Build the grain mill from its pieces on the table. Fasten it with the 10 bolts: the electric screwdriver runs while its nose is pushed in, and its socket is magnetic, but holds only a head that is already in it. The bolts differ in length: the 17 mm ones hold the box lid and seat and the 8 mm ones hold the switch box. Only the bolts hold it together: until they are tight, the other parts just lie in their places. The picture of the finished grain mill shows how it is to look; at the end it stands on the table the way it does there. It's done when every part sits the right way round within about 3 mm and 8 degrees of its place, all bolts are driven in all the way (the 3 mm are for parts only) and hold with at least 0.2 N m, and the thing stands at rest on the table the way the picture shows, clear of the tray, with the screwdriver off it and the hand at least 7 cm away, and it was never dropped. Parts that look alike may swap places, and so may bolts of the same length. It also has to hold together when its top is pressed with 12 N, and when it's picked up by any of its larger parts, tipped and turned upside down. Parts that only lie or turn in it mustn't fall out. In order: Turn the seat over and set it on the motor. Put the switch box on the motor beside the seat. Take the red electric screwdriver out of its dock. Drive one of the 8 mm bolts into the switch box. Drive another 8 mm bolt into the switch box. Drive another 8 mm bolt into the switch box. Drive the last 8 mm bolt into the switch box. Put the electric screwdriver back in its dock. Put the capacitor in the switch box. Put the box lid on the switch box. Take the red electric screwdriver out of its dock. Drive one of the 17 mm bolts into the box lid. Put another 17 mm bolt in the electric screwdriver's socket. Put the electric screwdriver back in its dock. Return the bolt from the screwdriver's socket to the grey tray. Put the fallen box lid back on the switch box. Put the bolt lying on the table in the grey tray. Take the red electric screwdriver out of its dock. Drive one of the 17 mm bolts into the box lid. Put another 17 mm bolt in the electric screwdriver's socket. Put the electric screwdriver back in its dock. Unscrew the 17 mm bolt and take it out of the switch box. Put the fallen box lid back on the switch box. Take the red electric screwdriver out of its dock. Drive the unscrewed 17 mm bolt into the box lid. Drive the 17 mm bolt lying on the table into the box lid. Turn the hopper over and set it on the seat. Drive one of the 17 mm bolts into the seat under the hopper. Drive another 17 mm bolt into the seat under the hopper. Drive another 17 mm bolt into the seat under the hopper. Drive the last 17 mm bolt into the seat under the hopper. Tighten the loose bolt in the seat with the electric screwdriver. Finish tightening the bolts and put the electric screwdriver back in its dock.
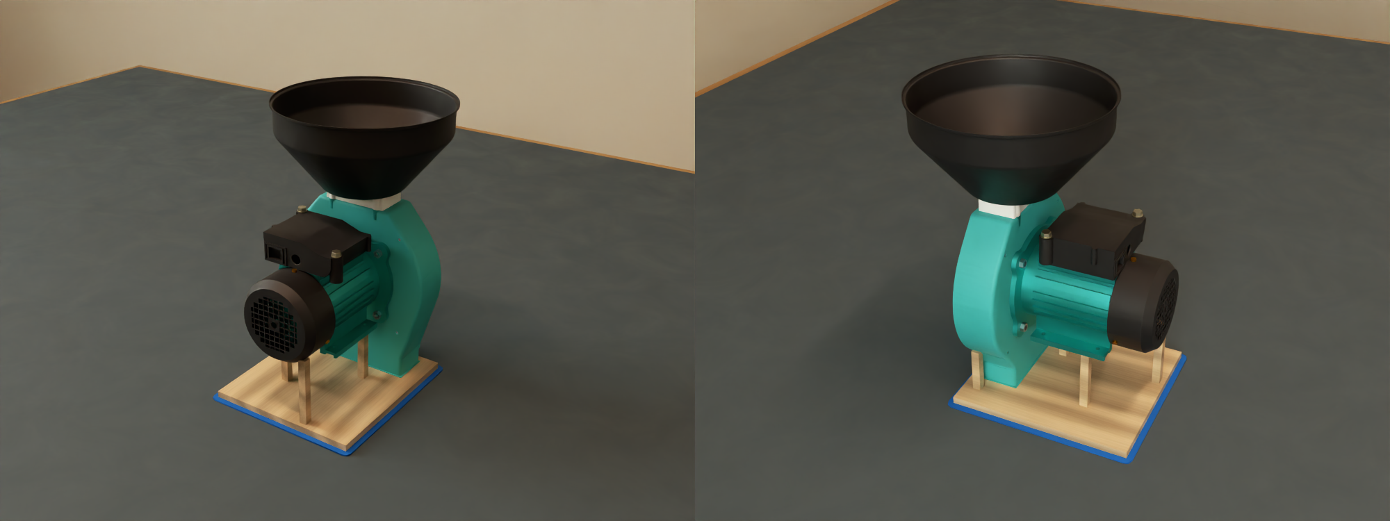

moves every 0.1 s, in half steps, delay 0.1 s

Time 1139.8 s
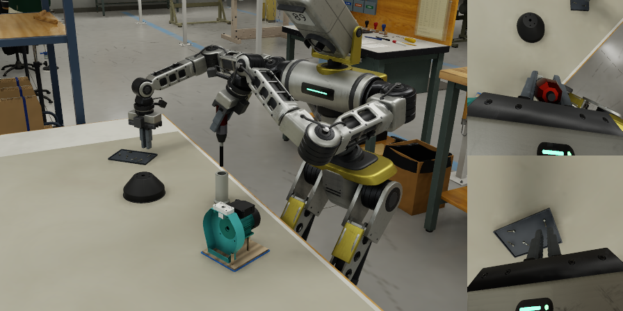C522 R424671684500600500589500454010e483601721 L489624602459588525553500585030e551612540

R500502500e502512502
hold
hold
hold
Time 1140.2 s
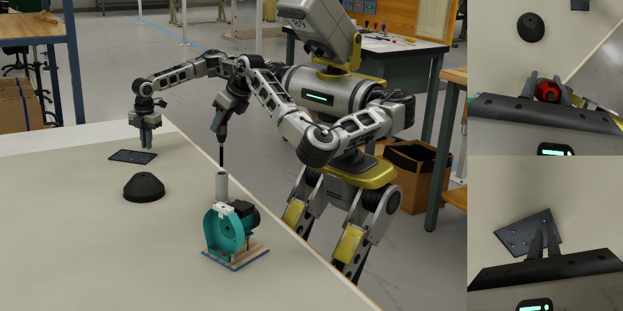C522 R424671684500600500589500454010e483603722 L489624602459588525553500585030e551613541

hold
hold
hold
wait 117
R500506500
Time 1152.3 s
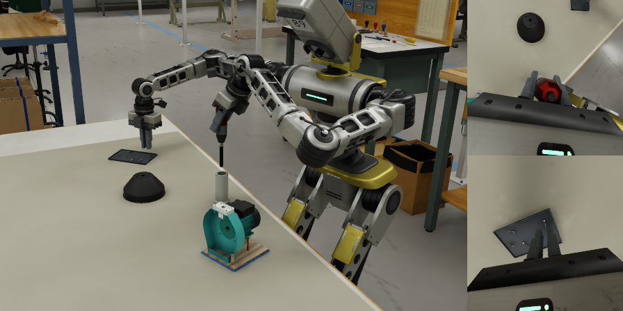C522 R424671684500600500589500454010e483603721 L489624602459588525553500585030e551613541

R500512498
R502522498
R502528500
R502526500
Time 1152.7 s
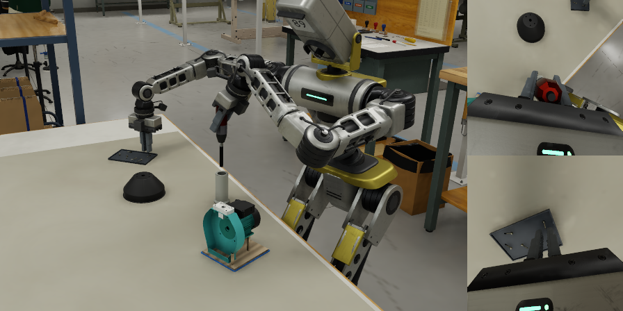C522 R424675684500600500589500454010e483603721 L489624602459588525553500585030e551613541

R500522498
R500516500
R500512500
R500508500
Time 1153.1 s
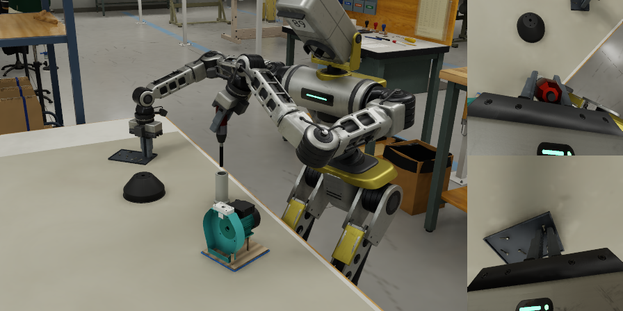C522 R424680683500600500589500454010e482604720 L489624602459588525553500585030e551613541

hold
R500502500
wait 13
R500502500500500500497
hold
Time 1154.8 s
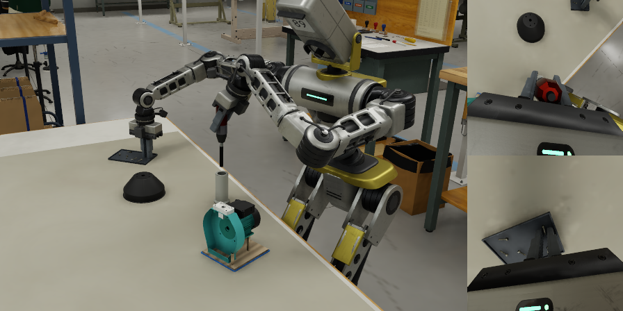C522 R424680683500600500589500454004e482604720 L489624602459588525553500585030e551613541

hold
R502502500500500500497
R502500500
R500494502
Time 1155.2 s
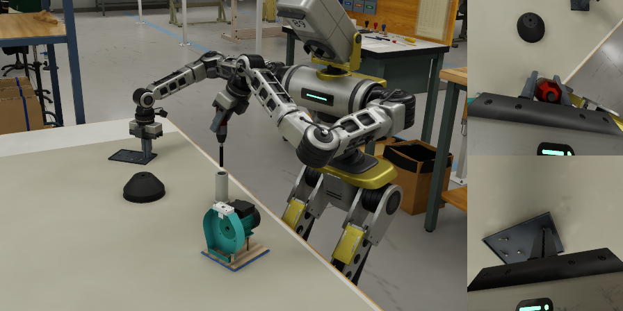C522 R424680683500600500589500454002e482604720 L489624602459588525553500585030e551613541

R500484502
R500472500
R500468500500500500509
R500474500
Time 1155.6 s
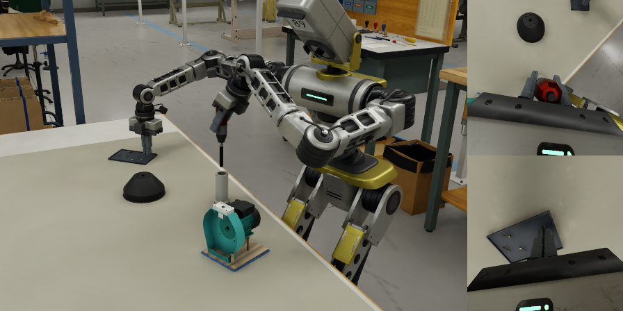C522 R424675684500600500589500454002e483603721 L489624602459588525553500585030e551613541

R500484500
R500492500500500500509
hold
hold
